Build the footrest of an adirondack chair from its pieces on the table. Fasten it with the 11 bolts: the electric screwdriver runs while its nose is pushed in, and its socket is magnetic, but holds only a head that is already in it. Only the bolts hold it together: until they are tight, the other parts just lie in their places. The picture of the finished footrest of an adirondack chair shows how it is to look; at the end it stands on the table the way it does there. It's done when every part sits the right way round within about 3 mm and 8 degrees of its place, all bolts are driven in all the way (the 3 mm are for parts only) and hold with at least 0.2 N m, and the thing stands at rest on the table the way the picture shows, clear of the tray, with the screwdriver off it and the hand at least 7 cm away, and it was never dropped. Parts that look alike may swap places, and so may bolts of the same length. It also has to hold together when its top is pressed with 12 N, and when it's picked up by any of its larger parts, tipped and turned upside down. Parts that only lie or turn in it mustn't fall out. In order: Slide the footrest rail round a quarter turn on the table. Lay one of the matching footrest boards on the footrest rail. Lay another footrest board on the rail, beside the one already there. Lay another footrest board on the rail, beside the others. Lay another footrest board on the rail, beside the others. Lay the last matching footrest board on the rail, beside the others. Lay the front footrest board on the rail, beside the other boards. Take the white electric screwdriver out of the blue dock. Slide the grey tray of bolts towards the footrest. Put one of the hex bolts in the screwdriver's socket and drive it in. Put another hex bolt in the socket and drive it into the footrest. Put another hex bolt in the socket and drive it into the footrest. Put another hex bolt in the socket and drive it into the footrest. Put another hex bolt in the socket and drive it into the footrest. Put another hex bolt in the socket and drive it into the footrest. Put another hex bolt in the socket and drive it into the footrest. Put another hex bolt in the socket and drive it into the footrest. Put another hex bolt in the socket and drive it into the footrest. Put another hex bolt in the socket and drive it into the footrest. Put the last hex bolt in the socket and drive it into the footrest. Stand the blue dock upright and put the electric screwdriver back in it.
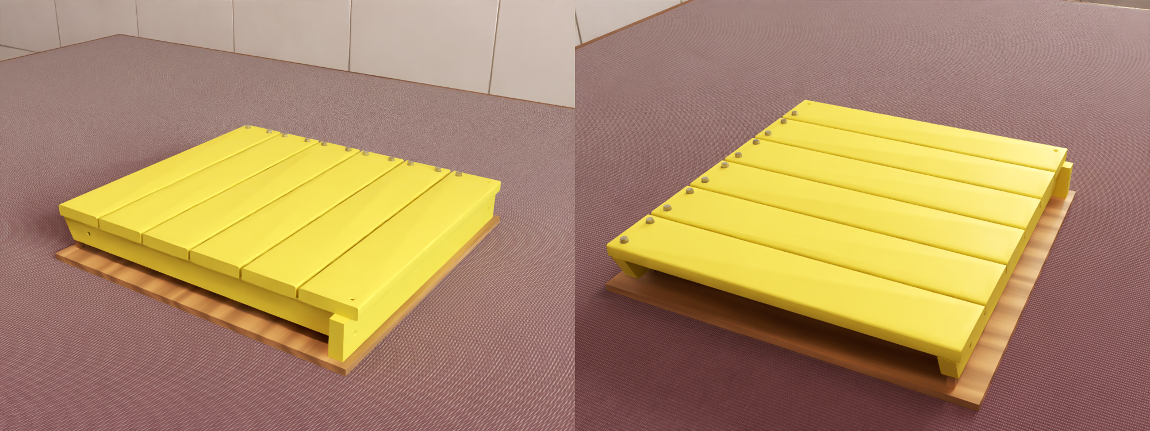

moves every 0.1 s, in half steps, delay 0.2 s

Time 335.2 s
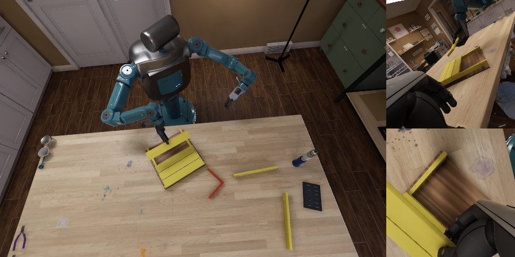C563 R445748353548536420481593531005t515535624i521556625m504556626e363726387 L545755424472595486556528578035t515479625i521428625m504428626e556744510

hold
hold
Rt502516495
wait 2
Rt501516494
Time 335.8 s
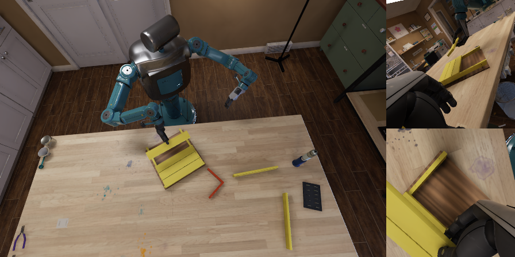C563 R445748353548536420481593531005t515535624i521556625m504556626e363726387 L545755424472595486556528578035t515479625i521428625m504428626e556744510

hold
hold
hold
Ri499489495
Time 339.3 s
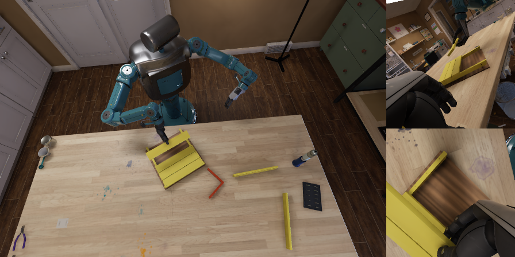C563 R445748353548536420481593531005t516535624i522556625m505556625e363726387 L545755424472595486556528578035t515479625i521428625m504428626e556744510

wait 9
Rt502516494
hold
hold
hold
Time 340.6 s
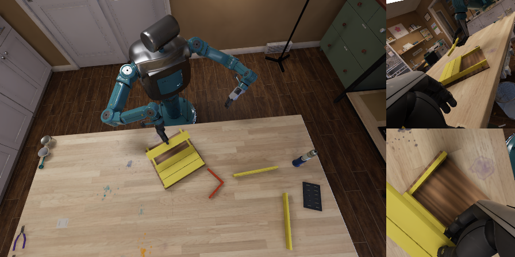C563 R445748353548536420481593531005t516535624i522556625m505556625e363726387 L545755424472595486556528578035t515479625i521428625m504428626e556744510

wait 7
Rm500493497
hold
hold
hold
hold
R500500500
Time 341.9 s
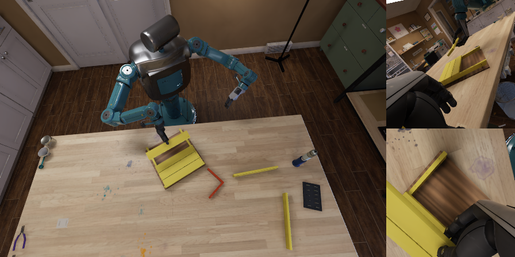C563 R445748353548536420481593531005t516535624i522556625m504556625e363726387 L545755424472595486556528578035t515479625i521428625m504428626e556744510

R500506500
R499512499
R497522500501500499500
R500530500
R500542500500498497500
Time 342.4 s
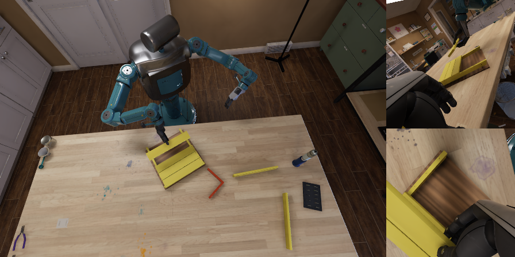C563 R445751353549536420482593531005t516535624i522556625m504556625e362727388 L545755424472595486556528578035t515479625i521428625m504428626e556744510

R501552499500498497500t501516494
R500558500501498499500
R499556499501498499500
R499548499
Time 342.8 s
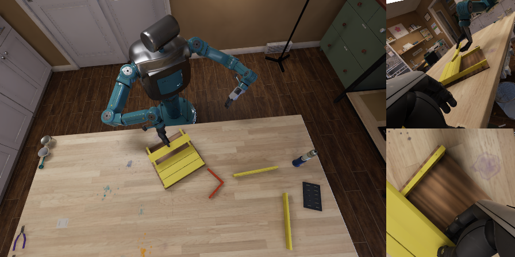C563 R445762352550536421483593532005t516535624i522556625m504556625e360731389 L545755424472595486556528578035t515479625i521428625m504428626e556744510

R499538499501500499500
R500526500
R500516500500500497500
R500508500
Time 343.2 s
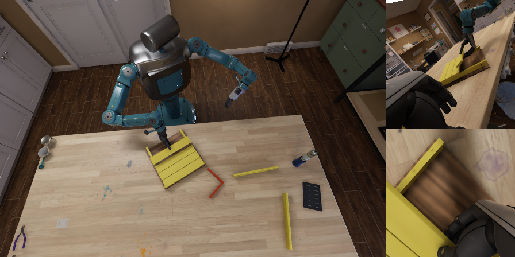C563 R445770352551536422484593532005t516535624i522556625m504556625e359734391 L545755424472595486556528578035t515479625i521428625m504428626e556744510

hold
hold
hold
hold
hold
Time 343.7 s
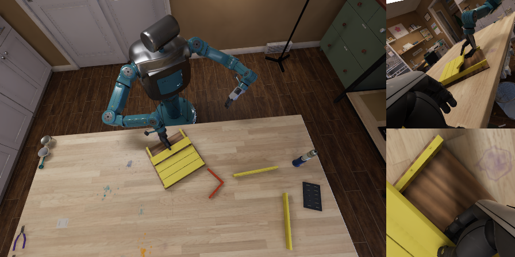C563 R445770352551536422484593532005t516535624i522556625m504556625e358735391 L545755424472595486556528578035t515479625i521428625m504428626e556744510

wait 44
R500504500
R501510499500500503500
R503518497498500504500m500494497
R502520496498500504500
R500520497498500504500
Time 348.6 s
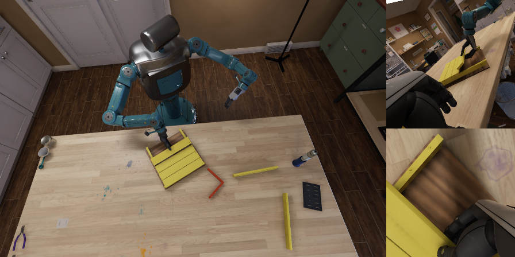C563 R446772352550536422483593532005t516535624i522556625m504556625e359736391 L545755424472595486556528578035t515479625i521428625m504428626e556744510

R500516500
R499514501
R499512501
R499512501
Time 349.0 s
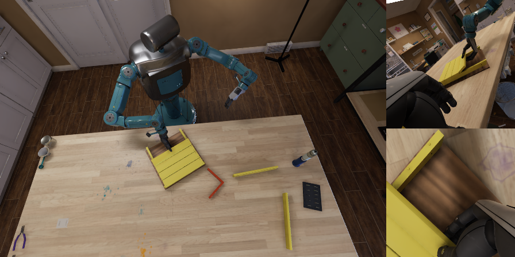C563 R446776351550537421481593531005t516535624i522556625m504556625e360737392 L545755424472595486556528578035t515479625i521428625m504428626e556744510

R500512503
R500512503
R499510501i499488495m500493497
R500510500
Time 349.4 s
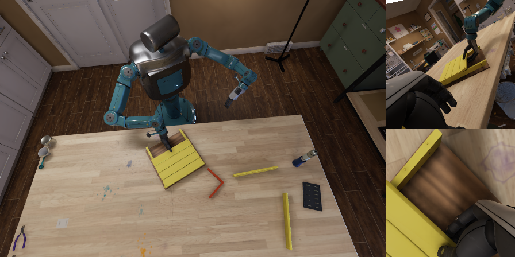C563 R445778352550536421481593531005t515536623i522556626m504557626e360738392 L545755424472595486556528578035t515479625i521428625m504428626e556744510

Rt502515495
Ri498488495
hold
hold
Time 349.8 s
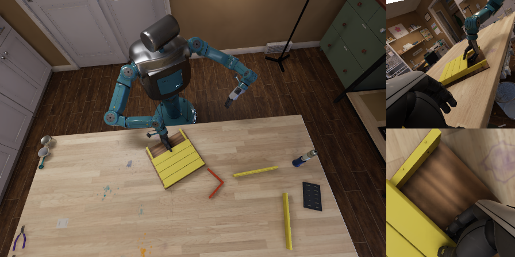C563 R445779352550536421482593531005t515536623i522556626m504557626e360738392 L545755424472595486556528578035t515479625i521428625m504428626e556744510

R499506499501500501500
Ri499487495
hold
hold
hold
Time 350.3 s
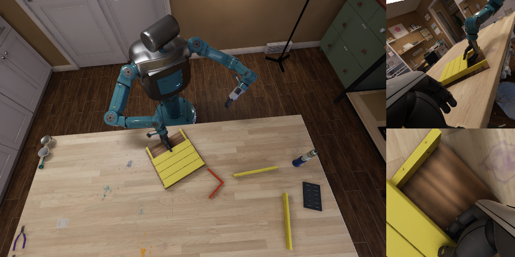C563 R445779352550536421481593530006t515536624i521556625m504557626e359738392 L545755424472595486556528578035t515479625i521428625m504428626e556744510

hold
hold
hold
Rm501492496
hold
Rt502515495
hold
hold
hold
hold
hold
hold
R499504499
hold
Ri498487494
hold
hold
hold
hold
hold
hold
hold
Rt502514496
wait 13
Rm500492496
hold
hold
hold
R500504500
Rt502512496i500490496m501493497
R500502500t501504499i500496499m500497499
R500500500t500499500i500501500m500501500
R500498500t500499500m500501500
R500496500t500498500i500502499m500502499
Rt500498500i500502500m500502500
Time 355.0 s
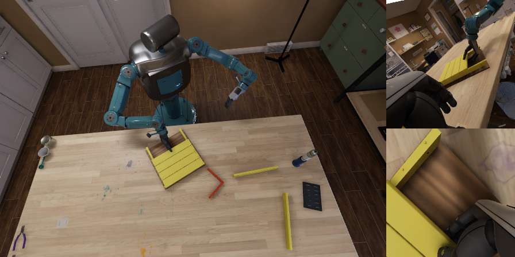C563 R445779352550536421481593531009t515534624i521558626m503558626e360738392 L545755424472595486556528578035t515479625i521428625m504428626e556744510

Rt500496500i499503500m500504500
R496498504t500498500i499503500m500503500
R493498510t500501500
R488498519t500501500i500501500
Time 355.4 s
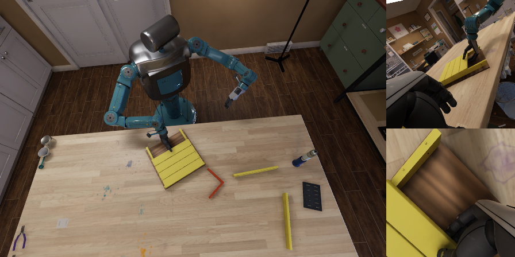C563 R445778352550536421481593531015t515531624i520561626m503562626e359738392 L545755424472595486556528578035t515479625i521428625m504428626e556744510

R485496528t500499500i501502500m500503499
R480484532t500492500i501508500m500508499
R482470533t500486501i501513500m501513500
R482448533i500512500m501511500
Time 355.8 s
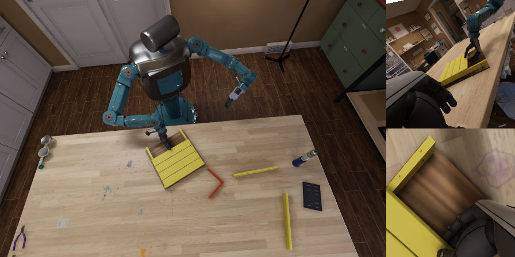C563 R442778356550536421481593531018t515531624i520564625m503564625e356737393 L545755424472595486556528578035t515479625i521428625m504428626e556744510

R482432530t500492500
R483424526
R485426522
R489440515
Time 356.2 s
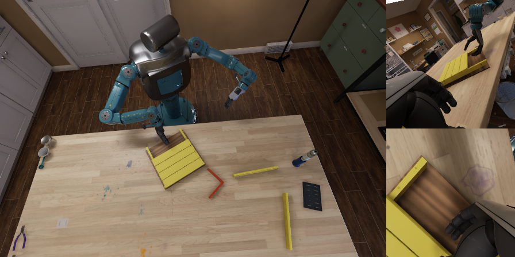C563 R438764364550536421481593531044t515517624i521577625m504577625e353732393 L545755424472595486556528578035t515479625i521428625m504428626e556744510

R493460510
R496482504
R499494501
hold
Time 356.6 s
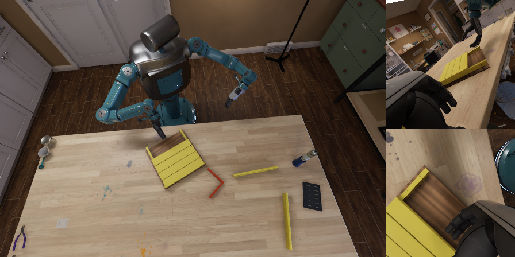C563 R436755366550536421481593531045t514517624i521577625m504577625e352728392 L545755424472595486556528578035t515479625i521428625m504428626e556744510

hold
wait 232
R499500496501502499500
R497500494502506496500
R495500488505510493500
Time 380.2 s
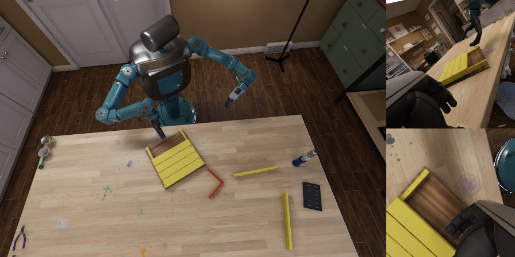C563 R436755366550536421481593531045t514517624i521577625m504577625e352728392 L545755424472595486556528578035t515479625i521428625m504428626e556744510

R492500483509514489500
R488498475511520485500
R487498471511522482500
R486498470512524481500
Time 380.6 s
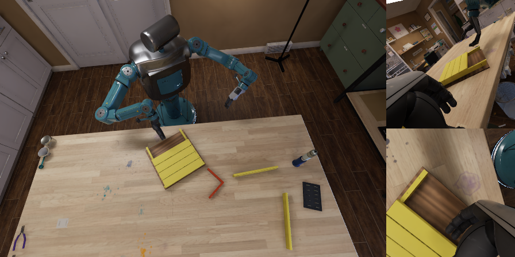C563 R435755363545537419490592537045t514517624i521577625m504577625e350728393 L545755424472595486556528578035t515479625i521428625m504428626e556744510

R484496468514526479500
R484498465515528478500
R484498465515526478500
R486498467515526481500
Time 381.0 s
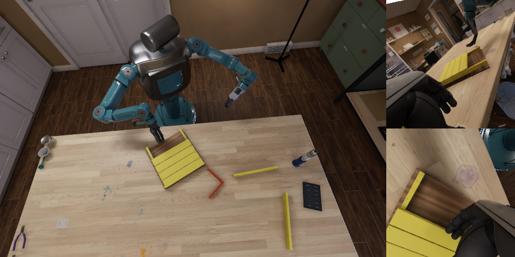C563 R431754357535539415511589545045t514517624i521577625m504577625e347727395 L545755424472595486556528578035t515479625i521428625m504428626e556744510

R486496467515526481500
R487496466514526479500
R484498465514526479500
R483496467514526479500
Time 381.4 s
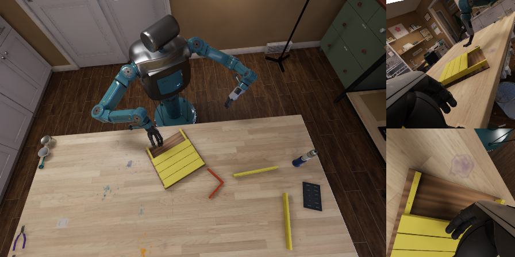C563 R428754349525544414533580550045t514517624i521577625m504577625e345727396 L545755424472595486556528578035t515479625i521428625m504428626e556744510

R482496465514528479500
R484496465514528479500
R486496464514526479500
R486498464514526479500
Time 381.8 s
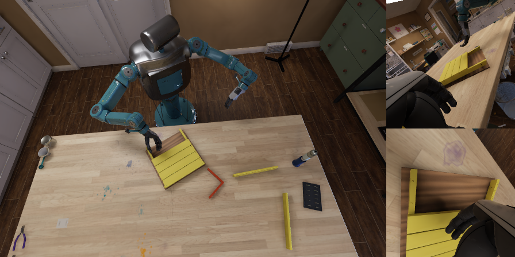C563 R424753342515550415554568549045t514517624i521577625m504577625e343727397 L545755424472595486556528578035t515479625i521428625m504428626e556744510

R486498464515526481500
R486498464515526481500
R486496461514526479500
R485498463514526479500
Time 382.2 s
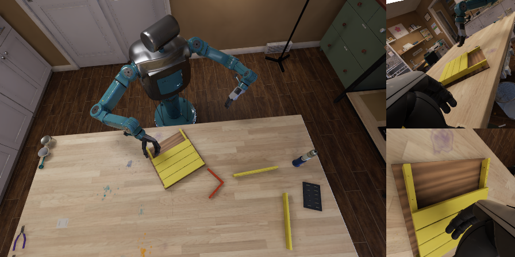C563 R421753335507558418572554544045t514517624i521577625m504577625e343727397 L545755424472595486556528578035t515479625i521428625m504428626e556744510

R483498464514526479500
R484498465514526479500
R483496464514528479500
R483496464514528479500
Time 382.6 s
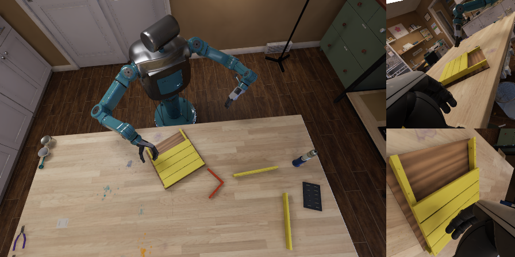C563 R417753327501565424586538533045t514517624i521577625m504577625e344728396 L545755424472595486556528578035t515479625i521428625m504428626e556744510

R483496464514526479500
R483496464512526481500
R483496464512526481500
R483496464514526479500
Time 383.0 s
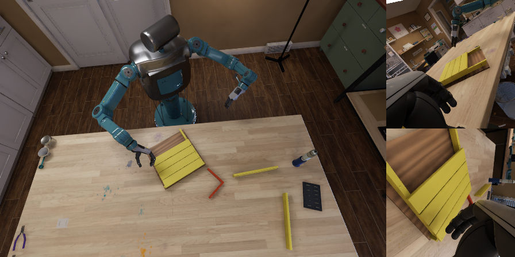C563 R413753320497573432596521518045t514517624i521577625m504577625e346728395 L545755424472595486556528578035t515479625i521428625m504428626e556744510

R483498464515526481500
R482498465515526481500
R484498468512526481500
R487498471509522483500
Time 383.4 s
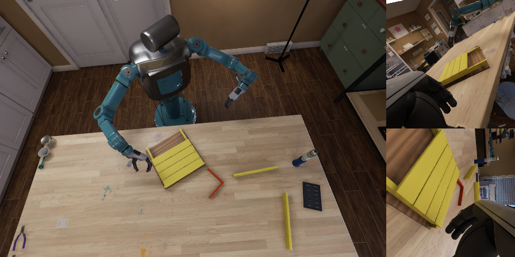C563 R410752313496580441600506501045t514517624i521577625m504577625e349729394 L545755424472595486556528578035t515479625i521428625m504428626e556744510

R490500477508518488500
R492500483506512492500
R495498488503508494500
hold
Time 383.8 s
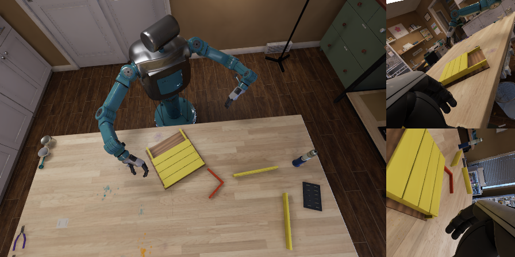C563 R407752307497585447599495486045t514517624i521577625m504577625e351729393 L545755424472595486556528578035t515479625i521428625m504428626e556744510

hold
R500500500500500500500
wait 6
B501501500
B503503500
B507508501
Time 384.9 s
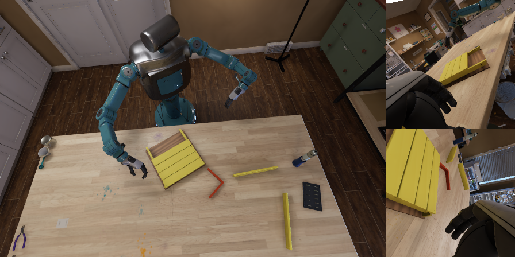C563 R407752306497585448598494483045t514517624i521577625m504577625e351729393 L545755424472595486556528578035t515479625i521428625m504428626e556744510

B512514501
B516519501
B520523501
B523527502
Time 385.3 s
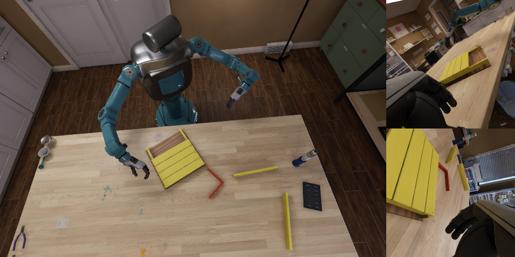C563 R413752305497585448598493484045t514517624i521577625m504577625e359729391 L550755423472595486556528578035t515479625i521428625m504428626e563744509

B527532502
B531536503
B534539503
B536542503
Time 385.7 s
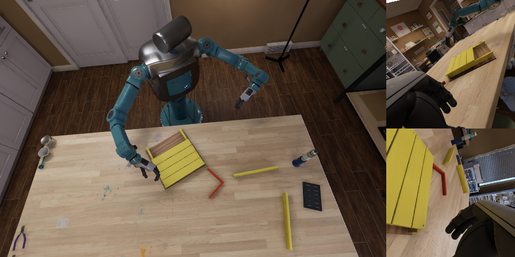C563 R430752302497585448599493484045t514517624i521577625m504577625e377729387 L567755420472595486556528578035t515479625i521428625m504428626e581744506

B539545503
B541548503
B543551503
B545553504
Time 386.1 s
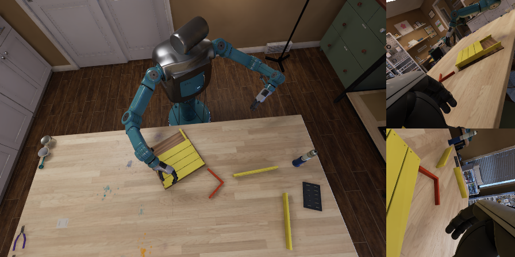C563 R457752297498585448599493485045t514517624i521577625m504577625e404729382 L593755417473595486555528579035t515479625i521428625m504428626e606744502

R500500500 B546553504
B546554504
B547555503
B547555503
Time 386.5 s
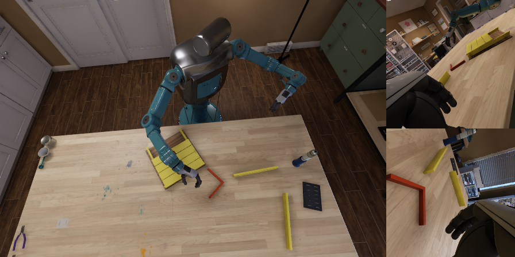C563 R494752291498585448599494486045t514517624i521577625m504577625e436729376 L628755412473595486554528579035t515479625i521428625m504428626e637744499

B547554504
B546553504
B544552504
B543550503
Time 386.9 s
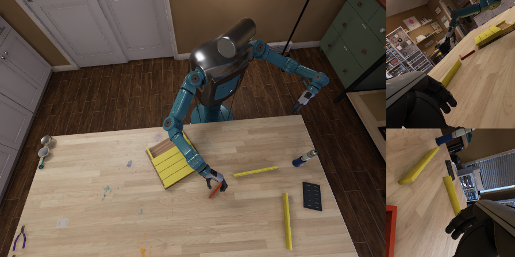C563 R527752285499585448599494488045t514517624i521577625m504577625e468729370 L660755409473595485553528580035t515479625i521428625m504428626e668744495

B541548503
B539546503
B536543503
B533539503
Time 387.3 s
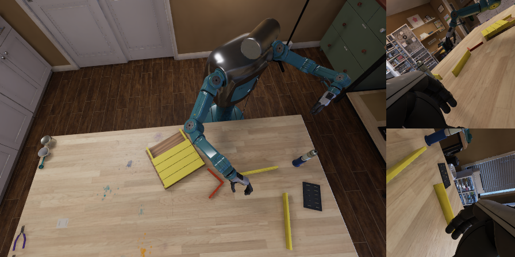C563 R554752282499585448599494488045t514517624i521577625m504577625e497729365 L685755406473595485552528581035t515479625i521428625m504428626e696744492

B530535503
B527531502
B524527501
B520523501
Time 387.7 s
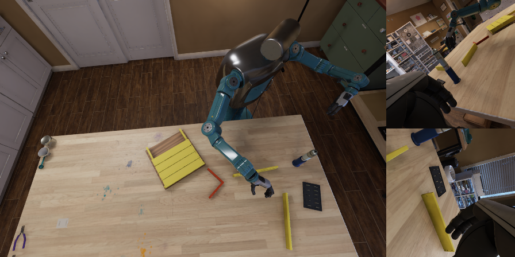C563 R579752278500585448599494489045t514517624i521577625m504577625e519729361 L710755404473595485552528581035t515479625i521428625m504428626e716744490

B515518502
B511513501
B507508501
B504504500
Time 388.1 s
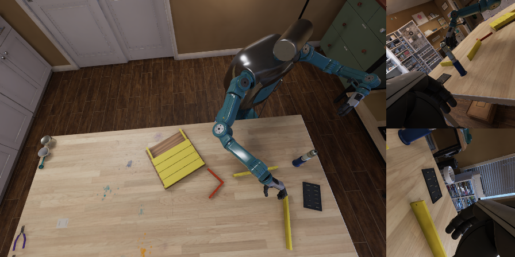C563 R590752277500585448599494490045t514517624i521577625m504577625e530729360 L721755403473595485551528581035t515479625i521428625m504428626e727744489

B508504500
B521509501
B534516502
B541519502
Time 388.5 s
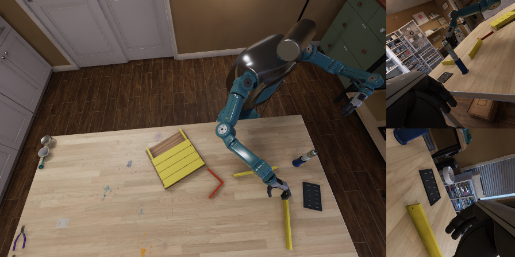C563 R595752275501585448599493490045t514517624i521577625m504577625e535729357 L725754401474595484551528581035t515479625i521428625m504428626e732744487

B539518502
B529513502
B513506501
hold
